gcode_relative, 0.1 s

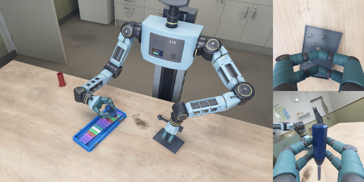R 513 -130 179, 18 98 4, 91 -15 -39, 22, tips 19 -17 129, 19 21 131, -19 21 131, -19 -17 129. L 425 163 30, -1 -14 -99, -100 8 0, 0, tips 19 4 108, 19 -5 108, -19 -5 108, -19 6 109. Base. Camera 1144 276 987, -68 -29 -67, -42 91 3

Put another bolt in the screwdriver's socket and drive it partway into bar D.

T1 G91 G1 X10.0 Y18.3 Z-2.3 A1.8 B4.3 C-0.6 S7.3
T2 G91 G1 X0.6 Y-10.9 Z0.1 A-2.7 B-0.2 C8.1 S0.0
